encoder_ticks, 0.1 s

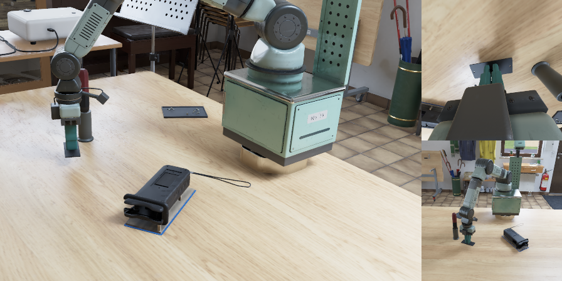R joints 28 61 -1 86 2 33 -8, 475 -294 807, 0 0 -100, -38 -93 0, 7. Camera 1019 914 1405, -59 -70 -40, -78 63 6
2369,2745,2034,3030,2068,2419,1956,7

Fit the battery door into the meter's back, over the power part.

2359,2689,2051,3075,2040,2428,1910,0
